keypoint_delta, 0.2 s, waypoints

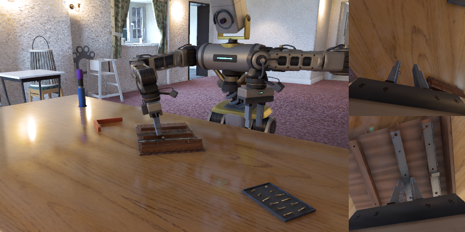R -60 347 1075, 18 98 3, 17 0 -99, 19. L 262 280 948, 0 100 0, -92 0 -38, 32. Base. Camera 1151, 0 26 97, 100 0 0

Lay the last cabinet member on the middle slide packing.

R501500500496499514500500486 L500500500500500500500500501 B500500500
